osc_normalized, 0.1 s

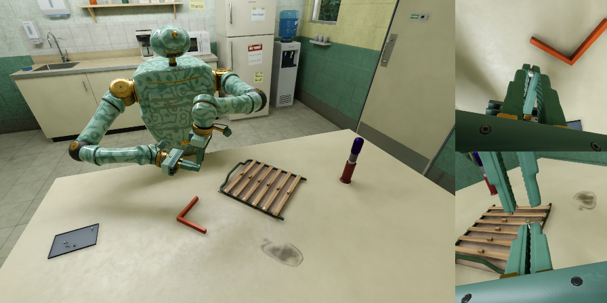R 514 -12 177, 49 85 -19, 86 -51 -1, 2. L 522 4 218, -9 -16 -98, 86 -51 0, 15. Base. Camera 1189 -100 692, -79 25 -55, 32 95 -3

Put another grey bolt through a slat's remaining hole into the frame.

[0.000, 0.000, 0.000, 0.000, 0.000, 0.000, 0.91, 0.000, 0.000, 0.000, 0.000, 0.000, 0.000, 0.73, 0.001, -0.003, 0.074]
